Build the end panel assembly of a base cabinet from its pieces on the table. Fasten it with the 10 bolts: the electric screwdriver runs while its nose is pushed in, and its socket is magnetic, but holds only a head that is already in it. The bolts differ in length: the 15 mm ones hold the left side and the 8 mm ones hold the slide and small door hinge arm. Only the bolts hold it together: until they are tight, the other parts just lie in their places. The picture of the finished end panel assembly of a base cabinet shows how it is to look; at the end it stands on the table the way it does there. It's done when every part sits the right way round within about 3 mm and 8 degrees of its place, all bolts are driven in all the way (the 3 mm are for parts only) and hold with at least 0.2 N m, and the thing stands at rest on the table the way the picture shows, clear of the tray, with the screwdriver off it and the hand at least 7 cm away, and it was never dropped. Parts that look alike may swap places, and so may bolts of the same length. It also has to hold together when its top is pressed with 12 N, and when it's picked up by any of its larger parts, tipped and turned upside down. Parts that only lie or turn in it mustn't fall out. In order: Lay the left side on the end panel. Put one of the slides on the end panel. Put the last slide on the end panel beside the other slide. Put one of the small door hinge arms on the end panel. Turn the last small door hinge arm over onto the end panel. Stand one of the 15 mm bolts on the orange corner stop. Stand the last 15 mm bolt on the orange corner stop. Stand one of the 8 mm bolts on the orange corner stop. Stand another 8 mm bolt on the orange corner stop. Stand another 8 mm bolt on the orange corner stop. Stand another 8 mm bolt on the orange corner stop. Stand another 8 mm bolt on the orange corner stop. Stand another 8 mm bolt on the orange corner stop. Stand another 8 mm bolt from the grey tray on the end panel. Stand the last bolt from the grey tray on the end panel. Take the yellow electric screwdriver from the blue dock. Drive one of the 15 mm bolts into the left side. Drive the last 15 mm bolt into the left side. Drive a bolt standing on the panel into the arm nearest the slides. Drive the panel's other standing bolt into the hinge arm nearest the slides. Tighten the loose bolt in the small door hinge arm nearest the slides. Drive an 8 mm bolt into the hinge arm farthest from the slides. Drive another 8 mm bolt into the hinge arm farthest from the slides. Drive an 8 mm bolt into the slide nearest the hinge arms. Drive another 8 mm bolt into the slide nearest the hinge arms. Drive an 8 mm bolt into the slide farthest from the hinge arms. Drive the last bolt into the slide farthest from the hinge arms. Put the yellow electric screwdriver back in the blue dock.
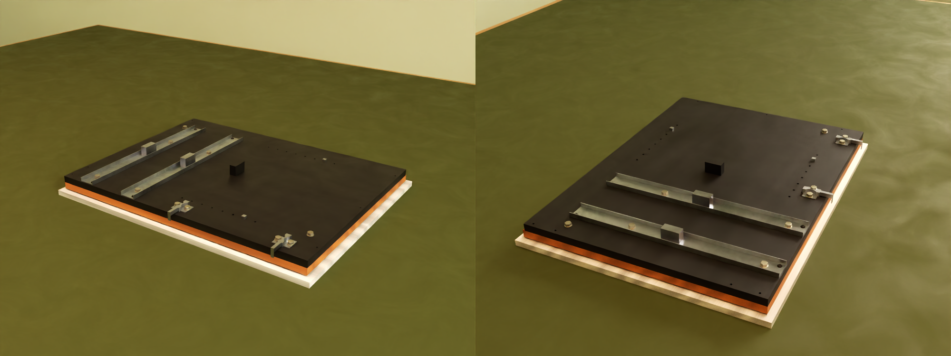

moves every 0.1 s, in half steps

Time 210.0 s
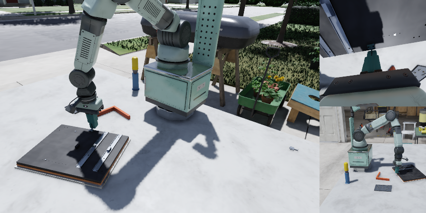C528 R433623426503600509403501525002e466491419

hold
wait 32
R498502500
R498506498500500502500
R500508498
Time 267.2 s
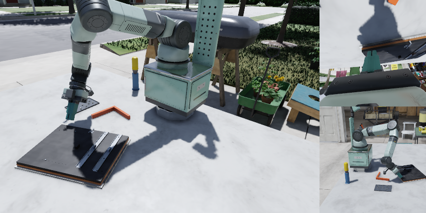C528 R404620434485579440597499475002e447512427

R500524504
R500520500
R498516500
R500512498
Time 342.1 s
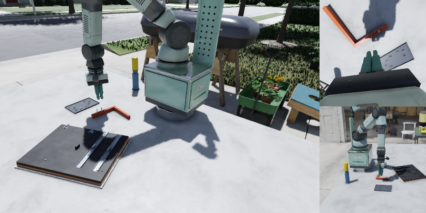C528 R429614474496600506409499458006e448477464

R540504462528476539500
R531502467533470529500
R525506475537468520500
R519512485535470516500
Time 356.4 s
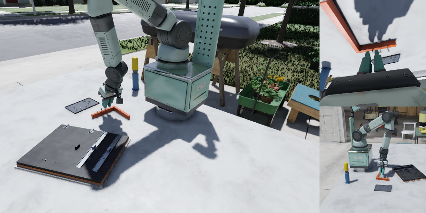C528 R436619467467589532428499430013e452486439

R483472515471500481506
R473478521467492473500
R465484524469482467500
R463488530478470463500
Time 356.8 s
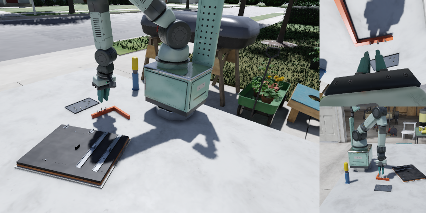C528 R431614471484598510432496427019e449475464

R467492531488458461500
R467492529494450462500
R467494529498444460500
R469496527498444460500
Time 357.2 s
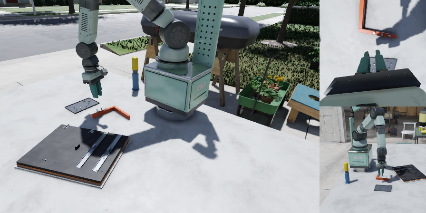C528 R424612478511599503463507408019e446478470

R469500527498444460500
R469504527498446460500
R469508527500448458500
R471508523500450458500
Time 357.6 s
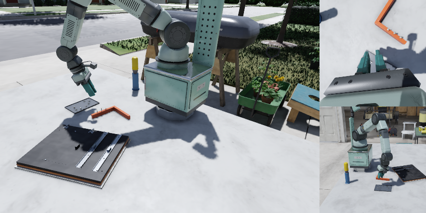C528 R417612484538592511505510401019e438489470

R471508521500452458500
R473510521502458460500
R477512519502464462500
R483518515503474470500
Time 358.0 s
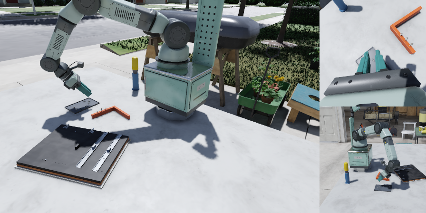C528 R411614488558577527539503408019e430507469

R487524511503482480500
R494530506503490488500
R498534502500494496500
R500534498500498500500
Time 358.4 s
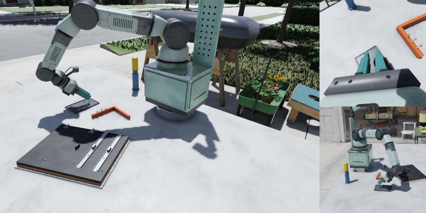C528 R409620490563570534548500412019e427519468

R500528498
R500518498
R502510500
R500506500
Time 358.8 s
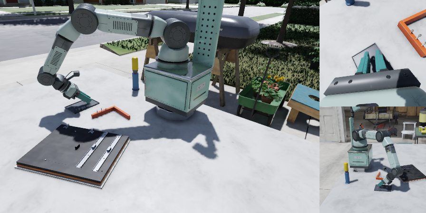C528 R409625490563570534548500412019e426522468

R500502500
hold
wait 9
R500500500500500500497
R500504500
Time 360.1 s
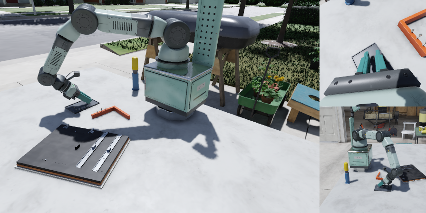C528 R409625490563570534548500412019e426522468

R500506500500502500500
R500508500500502500496
R498508500500502500500
R498506500
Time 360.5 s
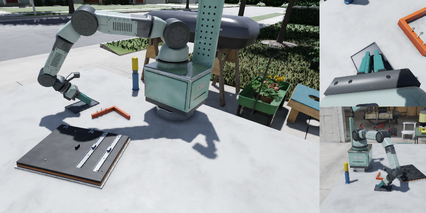C528 R409627489563570533546500411013e426524469

R500504500
R502504500
R500504500
hold
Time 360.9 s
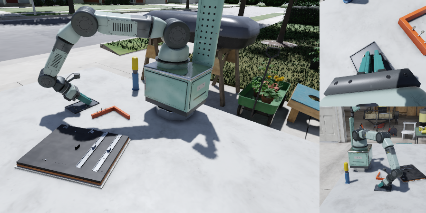C528 R409627489563570533546500411013e426525469

R500502500
hold
R500500500
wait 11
R500500500500500500497
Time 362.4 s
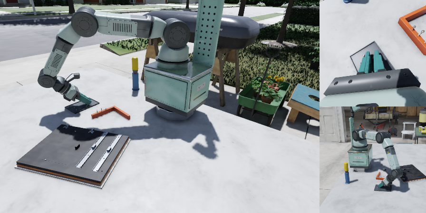C528 R409627489563570533546500411013e426525469

hold
hold
R500500500500500500497
hold
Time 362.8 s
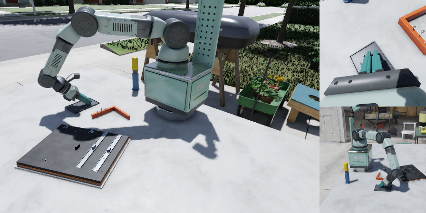C528 R409627489563570533546500411006e426525469

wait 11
R500498500
R500490500
R500478498
R500464498500502502500
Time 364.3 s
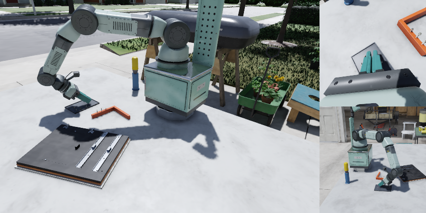C528 R409624489563570533546500411006e426523469

R500454496500504504500
R504454490502508510500
R507458480501516518500
R511468474503526528500
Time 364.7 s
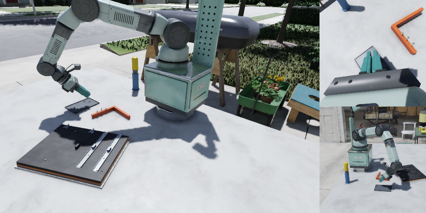C528 R410615486558577528538505407006e429510468

R513478471504534536500
R515486467504542540500
R516492465504546542500
R516494461504550544500
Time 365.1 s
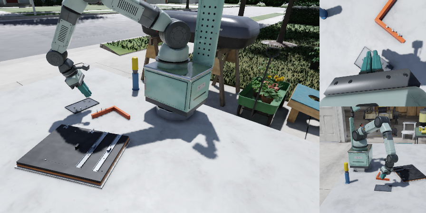C528 R414613479539591516504516401006e436494465

R518494459502552546500
R518498457498554546500
R518502455494556544500
R518504455492554544500
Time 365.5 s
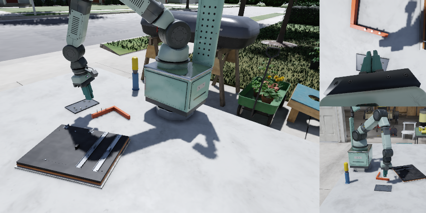C528 R417613469510599504459508409006e445481463

R520506455494554544500
R518508455500546542500
R518512455508538540500
R518512459518526537500e535516391
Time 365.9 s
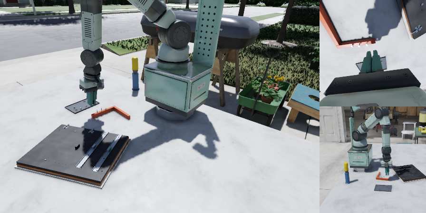C528 R422615460481598508432493427006e450477456

R520512463531516531500e557532348
R515514471535510524500
R509518480535504516500
R501520486524500509500
